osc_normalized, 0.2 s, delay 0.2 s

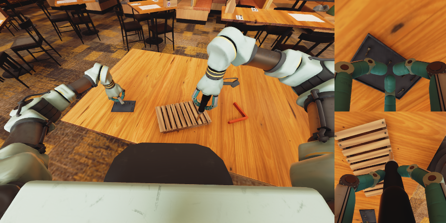R 424 -149 214, -1 1 -100, -87 50 1, 22, tips 0 -17 146, 23 8 146, -13 9 146. L 590 321 34, 12 -5 -99, 92 -37 13, 12, tips 0 14 132, 12 -7 133, -12 -7 133. Base. Camera 100 2 599, 58 1 -81, 2 -100 0

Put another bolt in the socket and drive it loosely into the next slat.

[0.000, 0.000, 0.000, 0.000, 0.000, 0.000, 0.90, 0.000, 0.000, 0.000, 0.000, 0.000, 0.000, 0.000, 0.000, 0.000, -0.002, -0.004, -0.043, 0.000, 0.000, 0.000, 0.83, 0.000, 0.000, 0.000, 0.000, 0.000, 0.000, 0.000, 0.000, 0.000, 0.000, 0.000, 0.000]
